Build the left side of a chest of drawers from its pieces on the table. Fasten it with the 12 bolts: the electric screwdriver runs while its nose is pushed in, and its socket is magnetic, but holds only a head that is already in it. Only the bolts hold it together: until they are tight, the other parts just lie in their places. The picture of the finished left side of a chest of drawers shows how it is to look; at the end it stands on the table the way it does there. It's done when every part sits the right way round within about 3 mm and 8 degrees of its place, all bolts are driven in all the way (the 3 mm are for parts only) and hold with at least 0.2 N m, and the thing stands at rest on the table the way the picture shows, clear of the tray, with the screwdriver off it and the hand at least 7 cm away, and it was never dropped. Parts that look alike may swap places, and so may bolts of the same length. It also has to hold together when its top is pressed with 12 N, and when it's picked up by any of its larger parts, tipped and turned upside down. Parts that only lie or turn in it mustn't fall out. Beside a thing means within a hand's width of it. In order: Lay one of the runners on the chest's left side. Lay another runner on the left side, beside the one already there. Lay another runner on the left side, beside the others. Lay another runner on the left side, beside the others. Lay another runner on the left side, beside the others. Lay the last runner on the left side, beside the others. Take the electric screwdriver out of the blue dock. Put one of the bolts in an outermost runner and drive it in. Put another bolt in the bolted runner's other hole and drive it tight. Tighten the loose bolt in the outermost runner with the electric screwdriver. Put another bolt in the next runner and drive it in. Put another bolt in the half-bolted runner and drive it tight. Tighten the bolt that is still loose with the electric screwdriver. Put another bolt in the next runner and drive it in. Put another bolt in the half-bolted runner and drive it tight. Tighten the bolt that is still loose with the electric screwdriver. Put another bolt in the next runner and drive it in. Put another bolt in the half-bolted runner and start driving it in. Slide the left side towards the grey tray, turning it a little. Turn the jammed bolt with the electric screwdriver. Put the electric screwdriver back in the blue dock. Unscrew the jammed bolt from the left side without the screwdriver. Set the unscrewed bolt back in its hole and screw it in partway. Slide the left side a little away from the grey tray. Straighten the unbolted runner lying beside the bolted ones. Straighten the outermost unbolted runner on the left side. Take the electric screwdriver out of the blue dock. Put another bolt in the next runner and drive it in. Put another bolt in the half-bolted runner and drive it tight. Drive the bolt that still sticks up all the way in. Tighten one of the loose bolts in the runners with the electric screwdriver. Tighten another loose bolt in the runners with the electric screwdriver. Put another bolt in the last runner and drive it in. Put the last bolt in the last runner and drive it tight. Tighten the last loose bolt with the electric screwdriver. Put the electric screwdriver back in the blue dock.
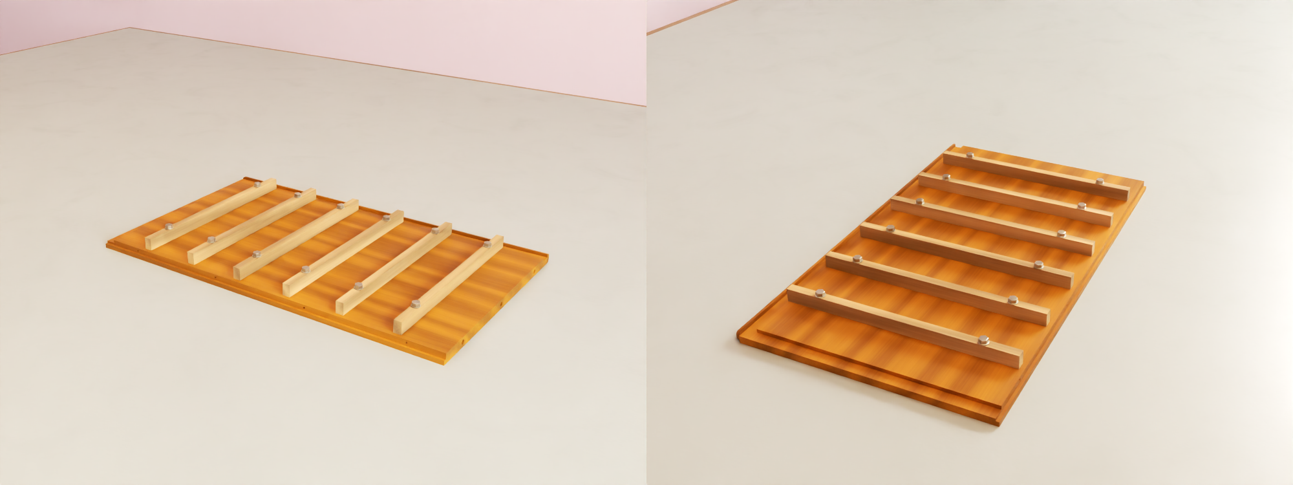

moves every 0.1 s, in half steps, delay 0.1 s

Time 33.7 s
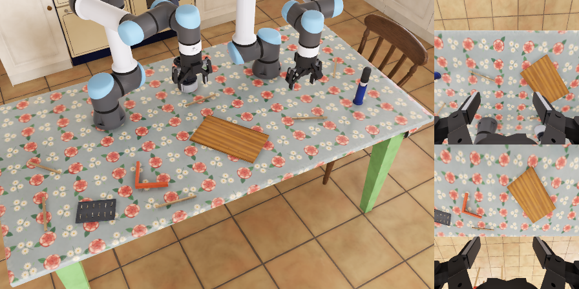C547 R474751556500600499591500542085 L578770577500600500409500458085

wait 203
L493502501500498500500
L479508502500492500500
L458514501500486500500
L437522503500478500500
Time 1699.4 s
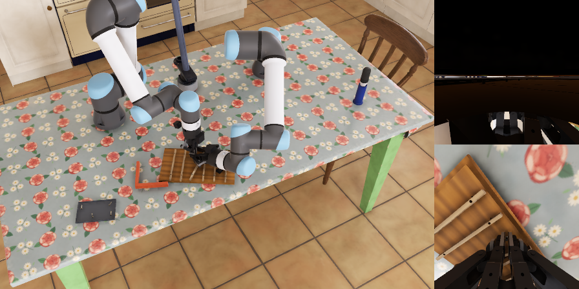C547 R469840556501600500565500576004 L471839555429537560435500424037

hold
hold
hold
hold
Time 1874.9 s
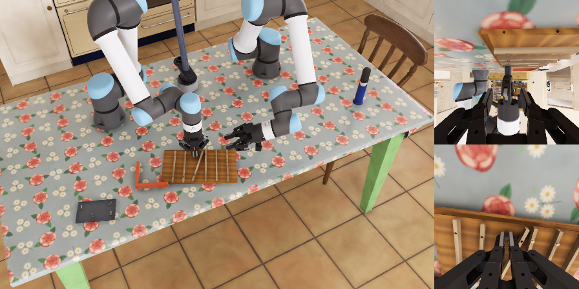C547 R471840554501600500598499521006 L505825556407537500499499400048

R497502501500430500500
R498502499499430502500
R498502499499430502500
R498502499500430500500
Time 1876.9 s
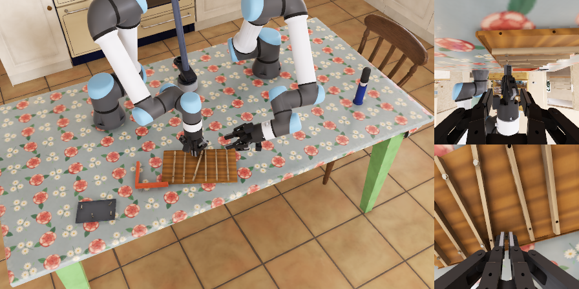C547 R470840555500600500403500524006 L505825556407537500499499400048

R501500498501430498500
R501500498500448500500
R501500498498478499500
hold
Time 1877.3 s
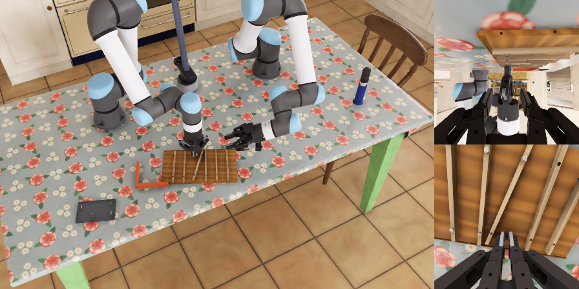C547 R470840555500600500403500477006 L505825556407537500499499400048

hold
hold
hold
hold
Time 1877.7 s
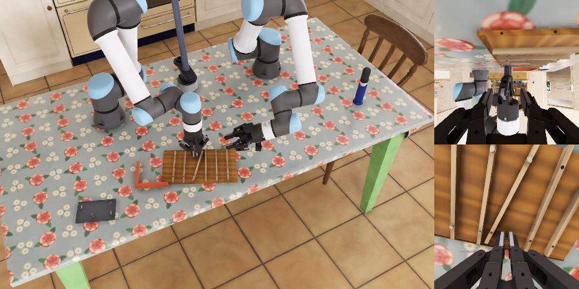C547 R470840555500600500403500475006 L505825556407537500499499400048

hold
hold
hold
hold
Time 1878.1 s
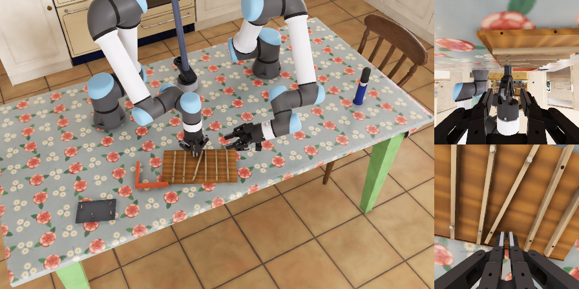C547 R470840555500600500403500475006 L505825556407537500499499400048

hold
hold
hold
hold
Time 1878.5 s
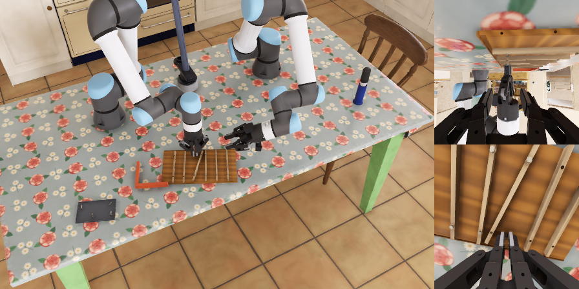C547 R470840555500600500403500475006 L505825556407537500499499400048

hold
hold
hold
hold
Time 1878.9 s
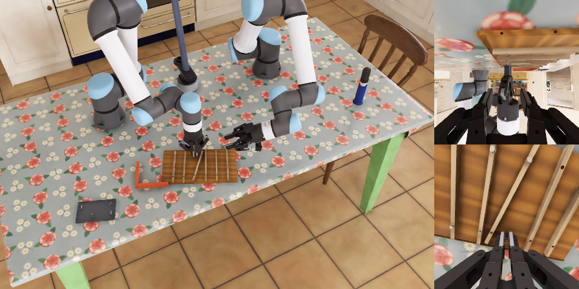C547 R470840555500600500403500475006 L505825556407537500499499400048

hold
hold
hold
hold
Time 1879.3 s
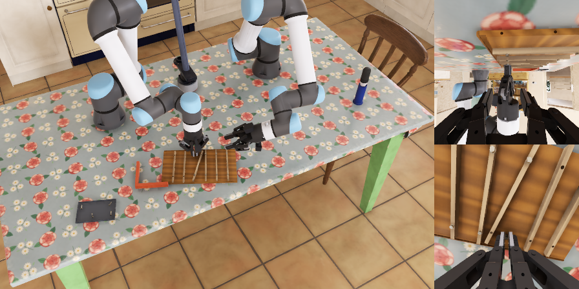C547 R470840555500600500403500475006 L505825556407537500499499400048

hold
hold
hold
hold
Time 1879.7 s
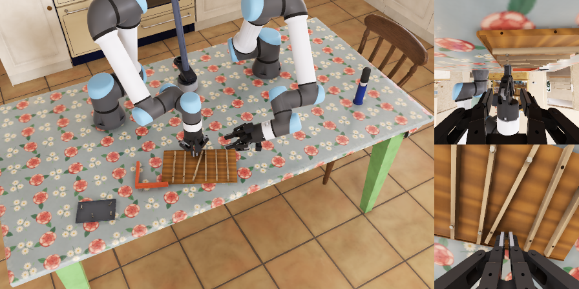C547 R470840555500600500403500475006 L505825556407537500499499400048

hold
hold
hold
hold
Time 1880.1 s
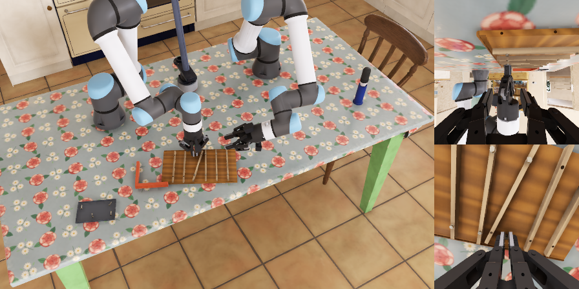C547 R470840555500600500403500475006 L505825556407537500499499400048

hold
hold
hold
hold
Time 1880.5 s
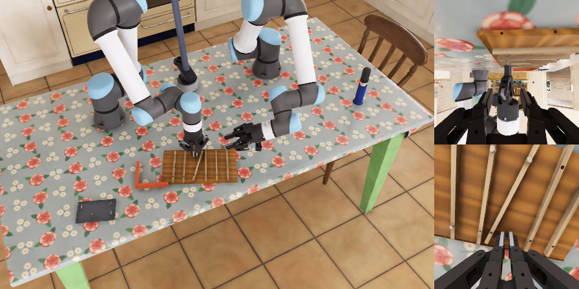C547 R470840555500600500403500475006 L505825556407537500499499400048

hold
hold
hold
hold
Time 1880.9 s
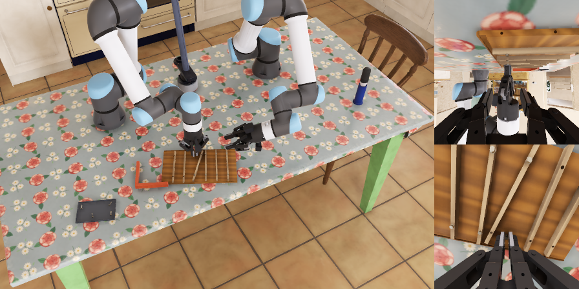C547 R470840555500600500403500475006 L505825556407537500499499400048

hold
hold
hold
R501500498500502500514
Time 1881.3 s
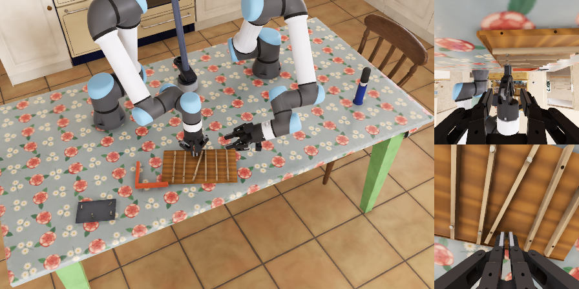C547 R470840555500600500403500475006 L505825556407537500499499400048

R501500498500502500506
hold
hold
hold
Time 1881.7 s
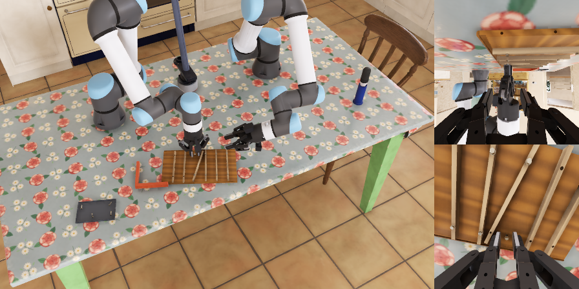C547 R471840554500600500403500475020 L505825556407537500499499400048

R499498502500528500500
R499498502500572500500
R500500500500600500500
R500502500500606500500
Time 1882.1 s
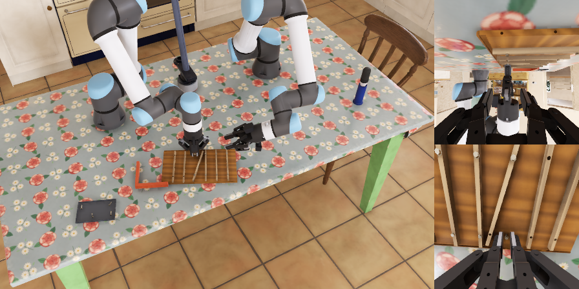C547 R471840555501600500400501501012 L505825556407537500499499400048

R500500500500606500500
R500500500500608500500
R500500500500606500500
R500500500500606500500
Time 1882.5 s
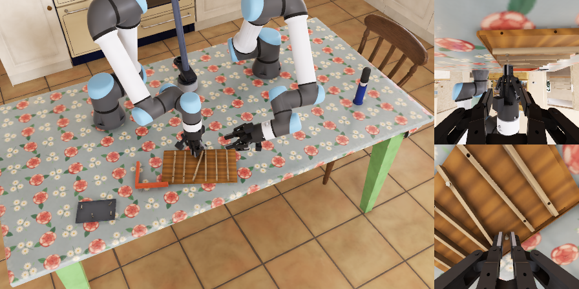C547 R471840555501600500432501573012 L505825556407537500499499400048

R500500500500608500500
R500500500500608500500
R500500500500608500500
R500500500500606500500
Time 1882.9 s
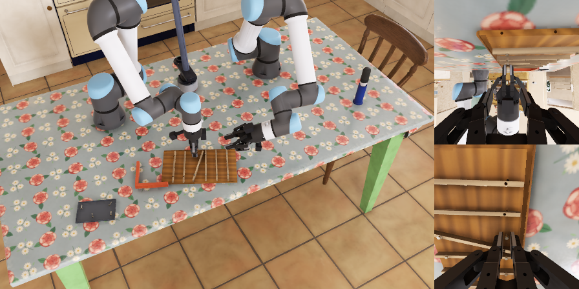C547 R471840555501600499507501600012 L505825556407537500499499400048

R500500500500608500500
R500500500500606500500
R500500500500606500500
R500500500501608498500
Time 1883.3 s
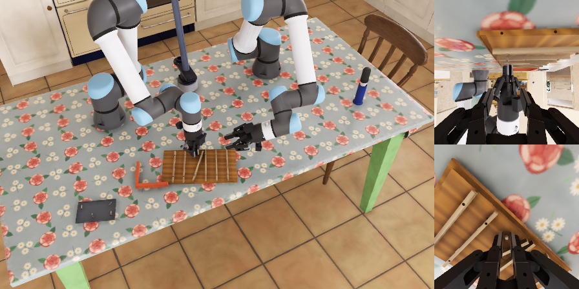C547 R471840555501600499578500563012 L505825556407537500499499400048

R500500500501608498500
R500500500500606500500
R500500500500608500500
R500500500500606500500
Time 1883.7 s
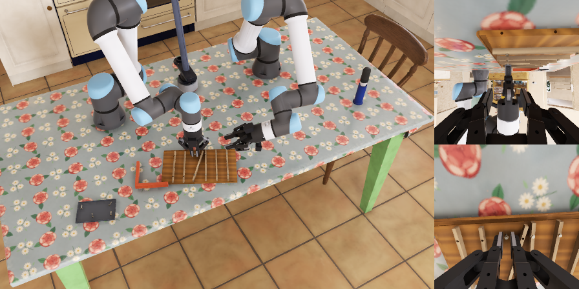C547 R471840554501600499599499486012 L505825556407537500499499400048

R500500500500606500500
R500500500500608500500
R498500499500608500500
R500500500500608500500
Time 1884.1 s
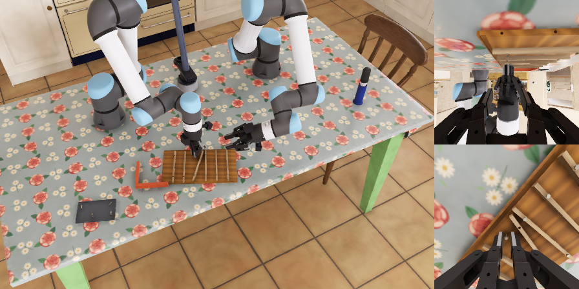C547 R471840554500600499558499418012 L505825556407537500499499400048

R500500500500606500500
R500500500500606500500
R500500500500580500500
R500500500500536500500
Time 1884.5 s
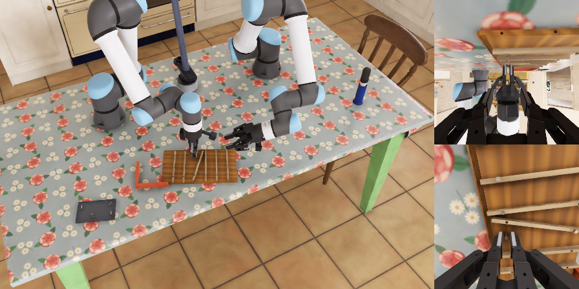C547 R470840554500600500480499402012 L505825556407537500499499400048

hold
hold
hold
hold
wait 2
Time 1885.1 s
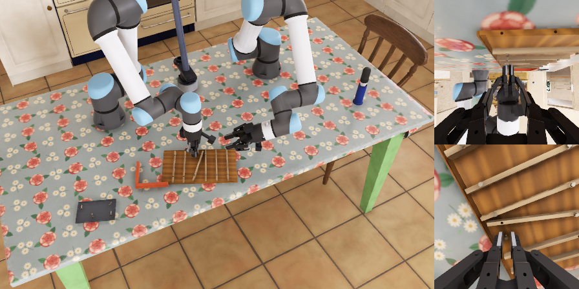C547 R470840554500600500465500406012 L505825556407537500499499400048

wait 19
R500500500500500500488
hold
hold
hold
hold
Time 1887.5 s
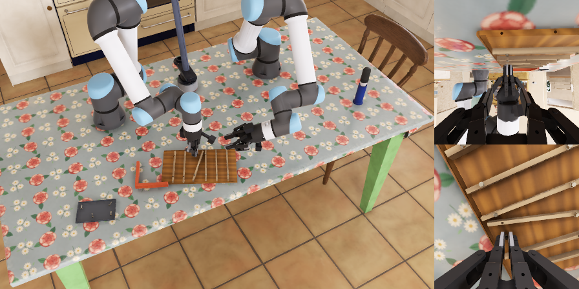C547 R470840554500600500465500406006 L505825556407537500499499400048

hold
hold
hold
hold
